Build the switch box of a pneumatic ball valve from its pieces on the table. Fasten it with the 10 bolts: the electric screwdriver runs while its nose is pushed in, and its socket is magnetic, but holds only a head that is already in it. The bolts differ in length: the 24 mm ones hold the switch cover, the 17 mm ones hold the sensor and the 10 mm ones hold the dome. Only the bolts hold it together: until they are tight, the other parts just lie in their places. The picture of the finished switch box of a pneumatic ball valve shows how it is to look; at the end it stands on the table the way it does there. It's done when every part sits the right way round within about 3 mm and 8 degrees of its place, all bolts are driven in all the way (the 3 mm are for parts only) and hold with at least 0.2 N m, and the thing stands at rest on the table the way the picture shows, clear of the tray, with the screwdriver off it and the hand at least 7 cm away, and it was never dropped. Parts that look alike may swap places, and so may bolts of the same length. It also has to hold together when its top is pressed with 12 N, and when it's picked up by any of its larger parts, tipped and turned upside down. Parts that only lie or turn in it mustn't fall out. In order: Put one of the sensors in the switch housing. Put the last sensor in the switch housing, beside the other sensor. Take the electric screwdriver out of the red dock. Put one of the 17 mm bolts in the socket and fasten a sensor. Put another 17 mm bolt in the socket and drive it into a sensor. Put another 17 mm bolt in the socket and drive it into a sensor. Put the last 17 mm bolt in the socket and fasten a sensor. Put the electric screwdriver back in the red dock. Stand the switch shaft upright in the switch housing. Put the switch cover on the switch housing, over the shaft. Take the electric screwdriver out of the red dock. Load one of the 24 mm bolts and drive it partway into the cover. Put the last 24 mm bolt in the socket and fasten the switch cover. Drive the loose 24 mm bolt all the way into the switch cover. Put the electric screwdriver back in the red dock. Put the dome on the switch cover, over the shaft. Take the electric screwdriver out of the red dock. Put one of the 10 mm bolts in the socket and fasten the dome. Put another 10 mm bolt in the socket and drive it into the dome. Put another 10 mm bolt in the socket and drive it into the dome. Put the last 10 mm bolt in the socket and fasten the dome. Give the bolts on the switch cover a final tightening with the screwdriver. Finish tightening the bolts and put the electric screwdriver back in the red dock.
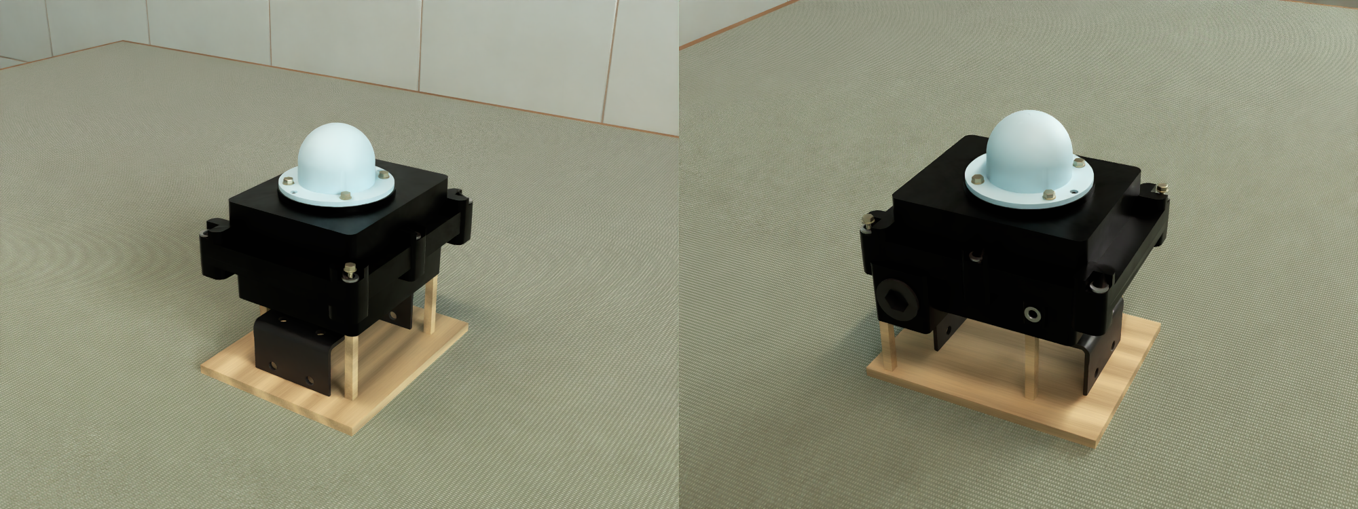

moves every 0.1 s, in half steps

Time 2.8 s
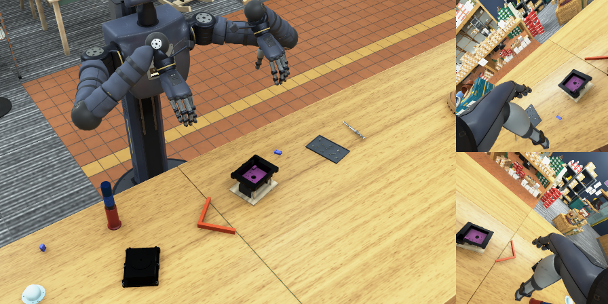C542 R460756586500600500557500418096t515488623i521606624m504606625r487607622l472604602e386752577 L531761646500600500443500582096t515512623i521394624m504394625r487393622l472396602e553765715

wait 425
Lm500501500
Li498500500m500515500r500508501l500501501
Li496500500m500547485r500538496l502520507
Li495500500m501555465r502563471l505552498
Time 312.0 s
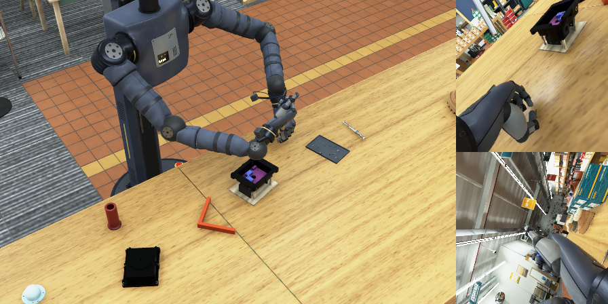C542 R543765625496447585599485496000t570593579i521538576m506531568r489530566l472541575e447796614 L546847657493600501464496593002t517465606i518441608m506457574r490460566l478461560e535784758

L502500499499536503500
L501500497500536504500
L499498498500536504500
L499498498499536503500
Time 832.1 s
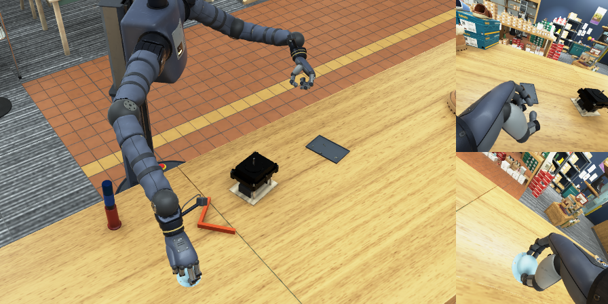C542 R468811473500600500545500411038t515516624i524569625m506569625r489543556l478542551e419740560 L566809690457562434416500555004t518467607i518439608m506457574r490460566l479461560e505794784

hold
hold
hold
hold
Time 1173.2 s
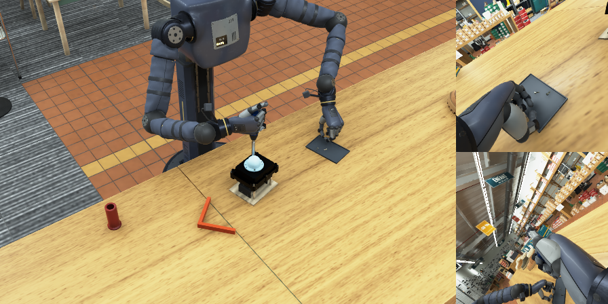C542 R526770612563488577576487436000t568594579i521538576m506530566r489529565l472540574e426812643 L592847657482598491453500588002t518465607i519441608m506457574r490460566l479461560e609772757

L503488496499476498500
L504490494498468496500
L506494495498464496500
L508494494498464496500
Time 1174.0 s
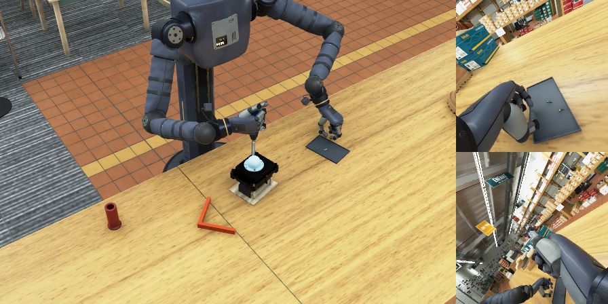C542 R526770612563488577576487436000t568594579i521538576m506530566r489529565l472540574e426812643 L596844655494598482416505554002t518465607i519441608m506457574r490460566l479461560e607780752

L506500495498464496500
L506498495500464496500
L506500495500464496500
L506500495497464495500
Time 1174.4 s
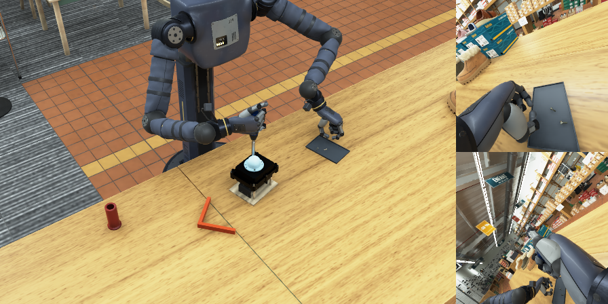C542 R526770612563488577576487436000t568594579i521538576m506530566r489529565l472540574e426812643 L598844653502598480405508529002t518465607i519441608m506457574r490460566l479461560e604784745

L506502495498466496500
L507502492498466496500e484512461
L509502491498464496500
L509504491500464496500
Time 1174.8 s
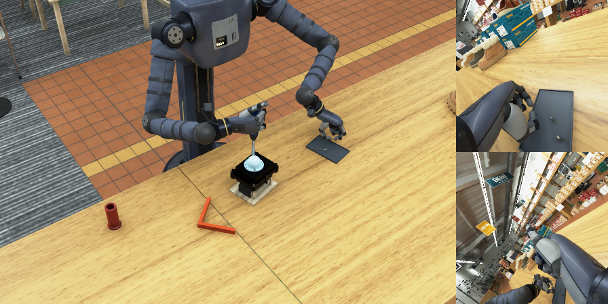C542 R526770612563488577576487436000t568594579i521538576m506530566r489529565l472540574e426812643 L600844652510597480401511503002t518465607i519441608m506457574r490460566l479461560e600787737

L508506494500464496500
L508506494498466496500
L506508495498470496500
L503514496498478496500
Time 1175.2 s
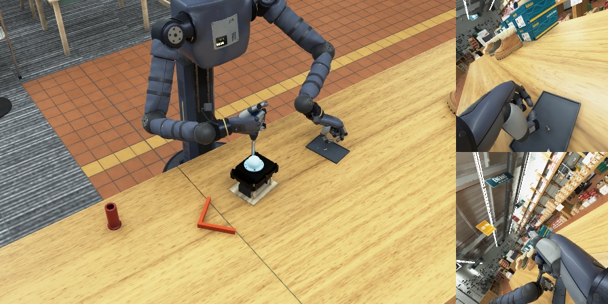C542 R526770612563488577576487436000t568594579i521538576m506530566r489529565l472540574e426812643 L602846650517597483403513479002t518465607i519441608m506457574r490460566l479461560e595791730

L500522500499488498500
L499518503
L501508502
hold
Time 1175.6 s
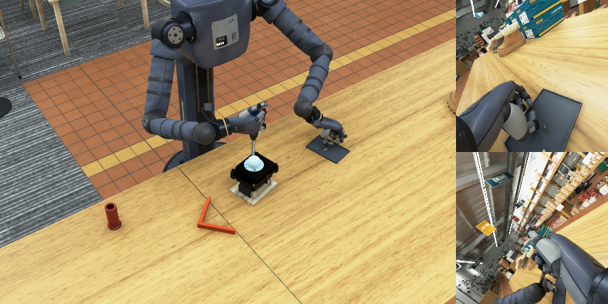C542 R526770612563488577576487436000t568594579i521538576m506530566r489529565l472540574e426812643 L602849650518597483404514476002t518465607i519441608m506457574r490460566l479461560e593793728

hold
hold
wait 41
L498496501
L497484499502504499500
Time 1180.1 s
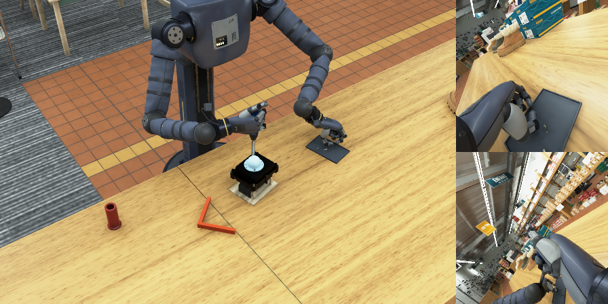C542 R526770612563488577576487436000t568594579i521538576m506530566r489529565l472540574e426812643 L602849650518597483404514476002t518465607i519441608m506457574r490460566l479461560e593793728

L495476498503510501500e513482500
L488478497505518502500
L483484497507526501500
L480488494508532503500
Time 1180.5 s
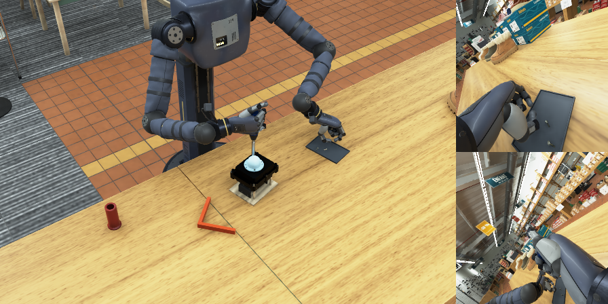C542 R526770612563488577576487436000t568594579i521538576m506530566r489529565l472540574e426812643 L599844649515598485401514492002t518465607i519441608m506457574r490460566l479461560e595790729

L477492493508532503500
L478494495510532502500
L478494495510534502500
L480494494508534503500
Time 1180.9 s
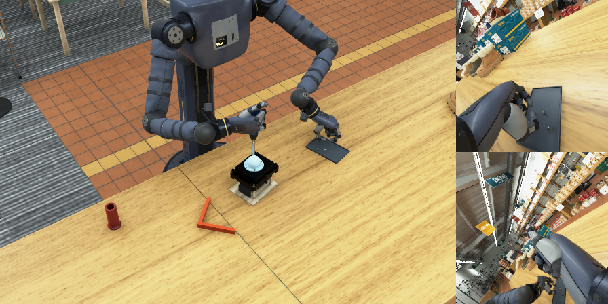C542 R526770612563488577576487436000t568594579i521538576m506530566r489529565l472540574e426812643 L594843648510599489402512518002t518465607i519441608m506457574r490460566l479461560e598787731

L480496494508532503500e512482507
L478500495508532503500
L475500494508534503500
L475502494510534502500
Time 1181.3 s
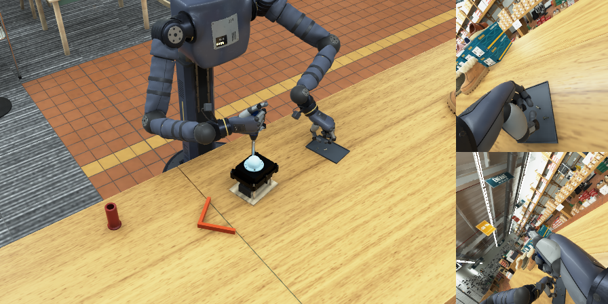C542 R526770612563488577576487436000t568594579i521538576m506530566r489529565l472540574e426812643 L589843647506600493410508543002t518465607i519441608m506457574r490460566l479461560e600784732

L477504493510532502500
L480510494507530501500
L485514496505524502500
L490522498504514503500e502498499
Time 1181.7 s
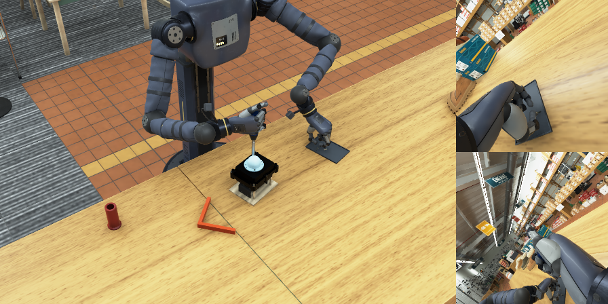C542 R526770612563488577576487436000t568594579i521538576m506530566r489529565l472540574e426812643 L585846646503600498420504560002t518465607i519441608m506457574r490460566l479461560e600783732

L497524499
L499514498
hold
hold
hold
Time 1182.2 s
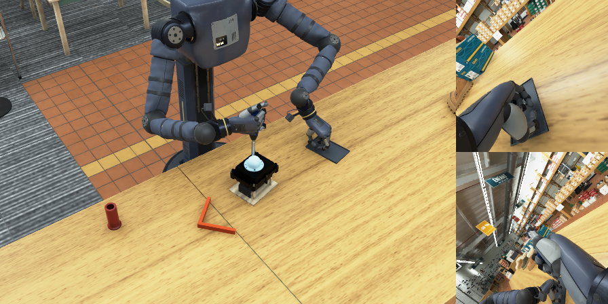C542 R526770612563488577576487436000t568594579i521538576m506530566r489529565l472540574e426812643 L584849645503600498421503561002t518465607i519441608m506457574r490460566l479461560e600784732

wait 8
L499504503500504500500
L497512504500506500500
L497516504
L498516501497502499500
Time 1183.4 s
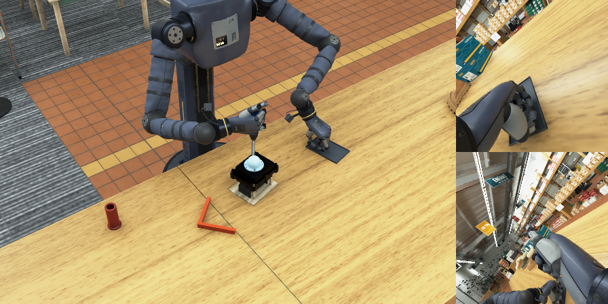C542 R526770612563488577576487436000t568594579i521538576m506530566r489529565l472540574e426812643 L584851646503600498422503563002t518465607i519441608m506457574r490460566l479461560e600784733

L500510500
hold
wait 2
Lt500498499i500503499m500500498r500500499l500500499
Lt500497499m500500497r500500497l500500497
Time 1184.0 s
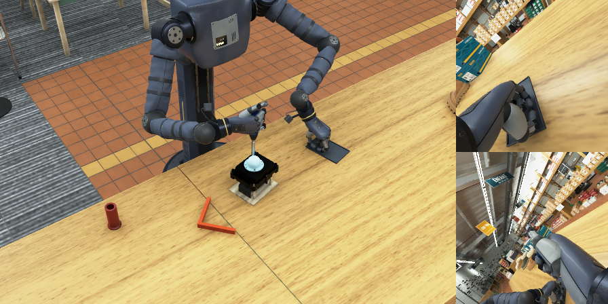C542 R526770612563488577576487436000t568594579i521538576m506530566r489529565l472540574e426812643 L584852646503600497423504563001t517465606i519442608m506457574r490460566l479461560e600785733

Lm500500497
Lm500500497r500500497
Li500501500m500500497r500500497l501499498
Lt500499500m500500497l501499498
Li500501500m500500497r500499498l500499498
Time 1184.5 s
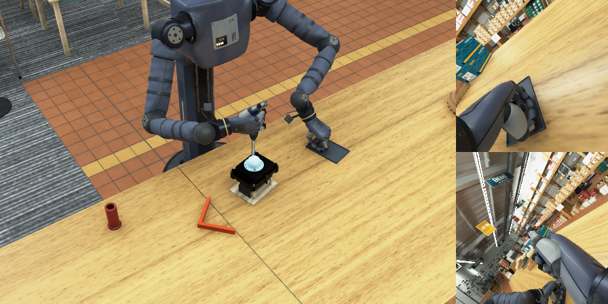C542 R526770612563488577576487436000t568594579i521538576m506530566r489529565l472540574e426812643 L584852646503600497423504563000t518462605i519445607m506457569r490460561l479460555e600785733

Lt500499500i500501500r500499498l500500498
L500502500m500499498
Lt500499500i500501500r500499499l500500499
Li500501500
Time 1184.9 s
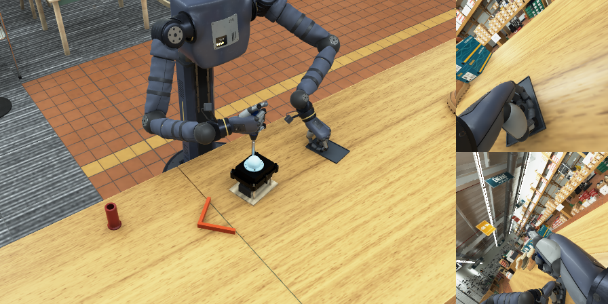C542 R526770612563488577576487436000t568594579i521538576m506530566r489529565l472540574e426812643 L584852646503600497423504563000t518461605i519446606m506456566r490458559l479460554e600785733

Lt500499500
Li500501500
hold
hold
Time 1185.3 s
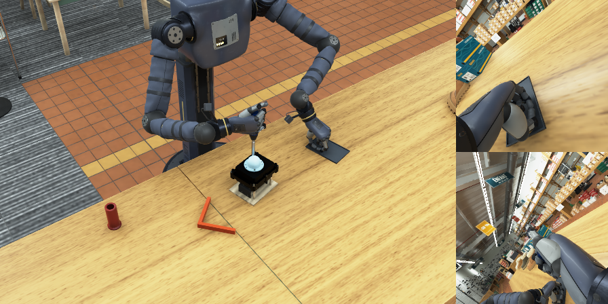C542 R526770612563488577576487436000t568594579i521538576m506530566r489529565l472540574e426812643 L584852646503600497423504563000t518460605i519446606m506456566r490458559l478460554e600785733

Lt500499500
hold
hold
Li500501500
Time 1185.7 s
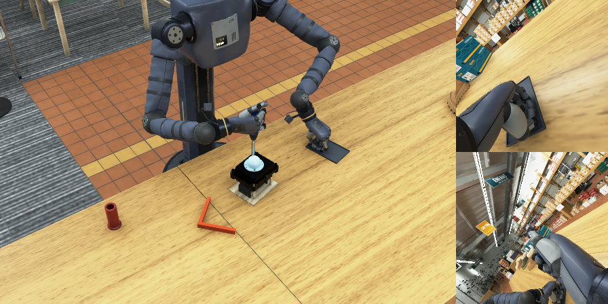C542 R526770612563488577576487436000t568594579i521538576m506530566r489529565l472540574e426812643 L584852646503600497423504563000t518460605i519446606m506456566r490458559l478460554e600785733

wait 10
L498498501
L498490501
L500484500i500502500
L500482500
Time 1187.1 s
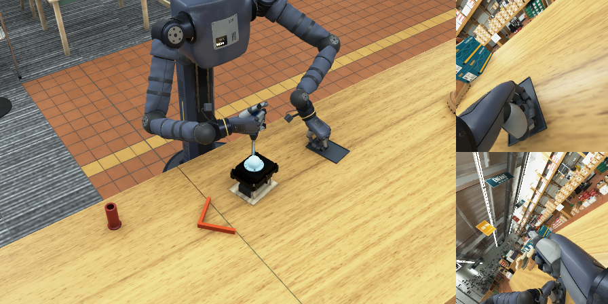C542 R526770612563488577576487436000t568594579i521538576m506530566r489529565l472540574e426812643 L584850646503600497423504563000t518460605i519446607m506456566r490458559l478460554e600785733

L501482502t500499500
L501480502t500498500
L500482500
Li500502499
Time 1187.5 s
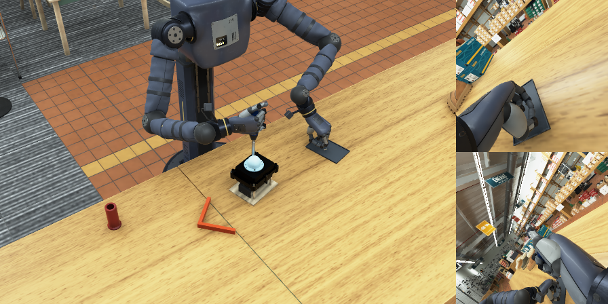C542 R526770612563488577576487436000t568594579i521538576m506530566r489529565l472540574e426812643 L584847646503600497423504563000t518460606i519447607m506456566r490458559l478460554e601783734

hold
hold
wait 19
L502500504500498500500
L504498509500494500500i500503498
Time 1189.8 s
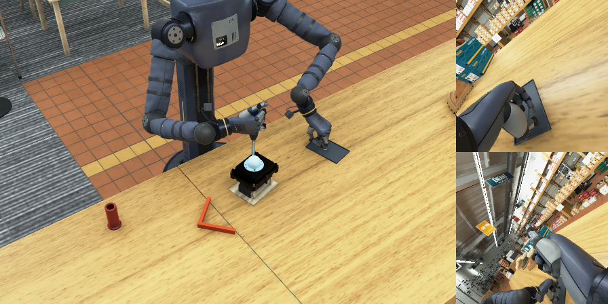C542 R526770612563488577576487436000t568594579i521538576m506530566r489529565l472540574e426812643 L584846646503600497422504562000t518460606i519447607m506456566r490458559l478460554e601783734

L508496516501488502500
L512492525501482502500e505494506
L514490529502476499500
L515492533502472499500
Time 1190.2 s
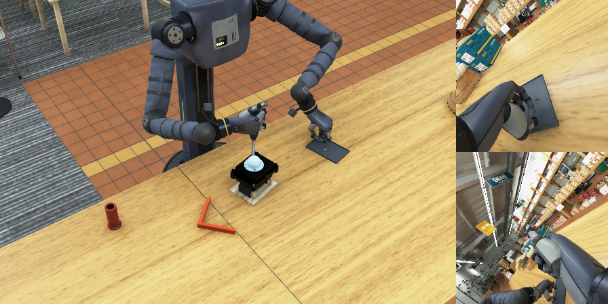C542 R526770612563488577576487436000t568594579i521538576m506530566r489529565l472540574e426812643 L587845652503600499413504550000t518460606i519447607m506456566r490458559l478460554e602783735

L515498533500472500500
L514506529500476500500
L513516523500482500500
L508524512500490500500
